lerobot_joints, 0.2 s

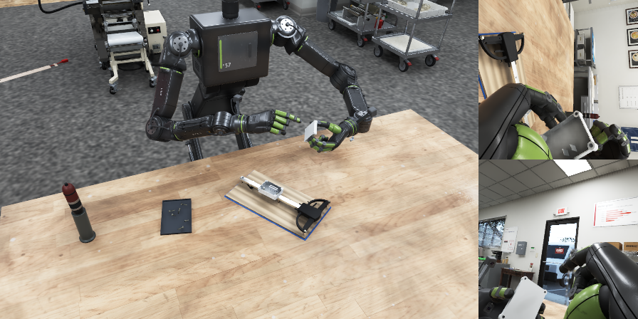R joints 26 26 -34 110 69 -19 0, 503 23 224, 31 86 -41, 59 17 79, 58, tips 15 -3 125, 15 97 126, 7 43 74, -10 40 66, -21 39 60. L joints 47 43 -53 76 150 -54 32, 526 103 195, -32 -89 31, -76 44 48, 44, tips 15 -16 124, 24 -75 126, 6 -75 125, -10 -43 56, -22 -42 51. Torso joints 362. Base. Camera 1403 -526 907, -73 30 -62, 38 93 1
{"right_j1.pos": 26.5, "right_j2.pos": 25.9, "right_j3.pos": -34.0, "right_j4.pos": 110.3, "right_j5.pos": 69.1, "right_j6.pos": -18.8, "right_j7.pos": -0.3, "right_grip.pos": 60, "right_thumb_x.pos": 15.0, "right_thumb_y.pos": -2.6, "right_thumb_z.pos": 124.6, "right_index_x.pos": 15.1, "right_index_y.pos": 96.5, "right_index_z.pos": 125.6, "right_middle_x.pos": 6.7, "right_middle_y.pos": 43.5, "right_middle_z.pos": 74.2, "right_ring_x.pos": -9.6, "right_ring_y.pos": 40.1, "right_ring_z.pos": 65.7, "right_little_x.pos": -21.2, "right_little_y.pos": 38.6, "right_little_z.pos": 59.6, "left_j1.pos": 46.7, "left_j2.pos": 42.9, "left_j3.pos": -53.2, "left_j4.pos": 76.1, "left_j5.pos": 149.7, "left_j6.pos": -54.4, "left_j7.pos": 31.8, "left_grip.pos": 46, "left_thumb_x.pos": 15.2, "left_thumb_y.pos": -15.6, "left_thumb_z.pos": 124.5, "left_index_x.pos": 24.3, "left_index_y.pos": -74.5, "left_index_z.pos": 125.7, "left_middle_x.pos": 6.3, "left_middle_y.pos": -75.2, "left_middle_z.pos": 125.1, "left_ring_x.pos": -10.1, "left_ring_y.pos": -43.2, "left_ring_z.pos": 55.8, "left_little_x.pos": -21.8, "left_little_y.pos": -41.6, "left_little_z.pos": 50.6, "t1.pos": 362.1, "forward.pos": 0.0, "left.pos": 0.0, "turn_left.pos": 0.0}

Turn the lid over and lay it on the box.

{"right_j1.pos": 26.5, "right_j2.pos": 25.5, "right_j3.pos": -33.9, "right_j4.pos": 110.3, "right_j5.pos": 68.5, "right_j6.pos": -19.1, "right_j7.pos": 0.2, "right_grip.pos": 60, "right_thumb_x.pos": 15.0, "right_thumb_y.pos": -2.5, "right_thumb_z.pos": 124.6, "right_index_x.pos": 15.1, "right_index_y.pos": 96.7, "right_index_z.pos": 125.5, "right_middle_x.pos": 6.6, "right_middle_y.pos": 43.6, "right_middle_z.pos": 74.2, "right_ring_x.pos": -9.6, "right_ring_y.pos": 40.0, "right_ring_z.pos": 65.7, "right_little_x.pos": -21.1, "right_little_y.pos": 38.6, "right_little_z.pos": 59.7, "left_j1.pos": 42.5, "left_j2.pos": 38.3, "left_j3.pos": -47.7, "left_j4.pos": 76.9, "left_j5.pos": 147.6, "left_j6.pos": -53.4, "left_j7.pos": 34.7, "left_grip.pos": 31, "left_thumb_x.pos": 15.9, "left_thumb_y.pos": -25.4, "left_thumb_z.pos": 123.5, "left_index_x.pos": 22.9, "left_index_y.pos": -68.2, "left_index_z.pos": 124.9, "left_middle_x.pos": 6.2, "left_middle_y.pos": -71.5, "left_middle_z.pos": 124.5, "left_ring_x.pos": -10.2, "left_ring_y.pos": -42.9, "left_ring_z.pos": 55.7, "left_little_x.pos": -21.4, "left_little_y.pos": -41.6, "left_little_z.pos": 50.6, "t1.pos": 361.4, "forward.pos": 0.0, "left.pos": 0.0, "turn_left.pos": 0.0}
